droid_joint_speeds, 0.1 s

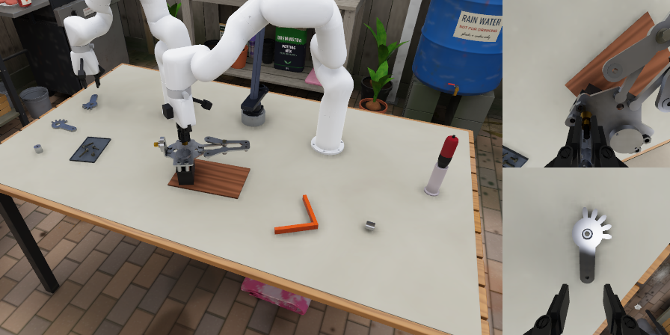R joints -26 10 -60 139 16 38 -128, 91 -742 75, 1 1 -100, 50 -87 0, 46. L joints 57 17 -4 110 1 53 18, 380 -100 149, 2 -1 -100, 57 82 0, 11. Camera 1285 499 881, -72 -28 -64, -37 93 0

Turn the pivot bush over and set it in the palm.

[0.00, 0.00, 0.00, 0.00, 0.00, 0.00, 0.00, 0.48, -0.01, 0.02, 0.00, -0.01, 0.00, -0.01, -0.02, 1.00]
